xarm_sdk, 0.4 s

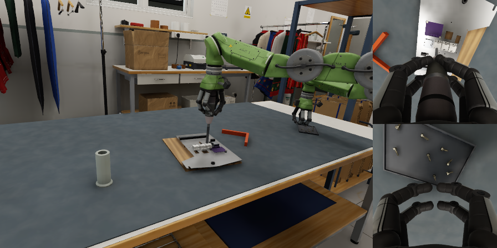R 589 -189 34, 3 4 -100, -85 52 0, 6, tips 19 -11 131, 18 11 131, -18 11 130, -18 -10 130. L 587 435 164, 3 -2 -100, -1 100 -2, 3, tips 22 8 143, 18 -11 144, -18 -10 144, -18 16 145. Base. Camera -129 989 404, 81 -50 -31, -51 -86 6
right.set_servo_cartesian([588.7, -188.7, 34.1, -179.9, 2.6, -121.5])
right.set_gripper_position(40)
right.move_thumb(18.7, -11.1, 130.7)
right.move_index(18.4, 10.8, 130.6)
right.move_middle(-18.4, 11.1, 130.4)
right.move_ring(-18.4, -10.4, 130.2)
left.set_servo_cartesian([587.1, 434.7, 163.7, -178.6, 1.4, -179.5])
left.set_gripper_position(17)
left.move_thumb(21.7, 7.5, 142.8)
left.move_index(18.4, -11.0, 143.8)
left.move_middle(-18.4, -9.7, 143.7)
left.move_ring(-18.4, 15.9, 144.9)
base.move(0.0, 0.0, 0.0)

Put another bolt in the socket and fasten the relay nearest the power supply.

right.set_servo_cartesian([588.5, -188.8, 34.3, -179.9, 2.6, -121.5])
right.set_gripper_position(38)
right.move_thumb(18.7, -10.5, 130.6)
right.move_index(18.4, 10.9, 130.6)
right.move_middle(-18.4, 10.4, 130.3)
right.move_ring(-18.4, -10.0, 130.1)
left.set_servo_cartesian([586.4, 434.6, 159.5, -178.7, 1.5, -179.4])
left.set_gripper_position(0)
left.move_thumb(18.4, -4.4, 136.8)
left.move_index(18.4, 12.4, 131.0)
left.move_middle(-18.4, 11.9, 130.9)
left.move_ring(-18.4, -11.1, 130.9)
base.move(0.0, -0.2, 0.0)
